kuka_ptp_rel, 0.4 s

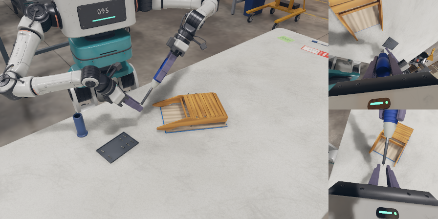R joints 54 37 -63 107 -96 66 -32, 425 1 121, 0 64 -77, 100 0 0, 22. L joints 85 59 -82 112 -66 64 -72, 423 107 231, 1 -63 -78, 86 -39 32, 37. Torso joints 354. Base. Camera 1227 -339 809, -67 39 -63, 51 86 0

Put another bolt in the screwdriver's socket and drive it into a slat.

R: PTP_REL {A1 0.06, A2 0.19, A3 0.11, A4 -0.04, A5 0.30, A6 0.21, A7 0.19}
L: PTP_REL {A1 0.12, A2 0.12, A3 0.13, A4 -0.06, A5 0.19, A6 0.23, A7 -0.09}
L: GRIP(27.2)
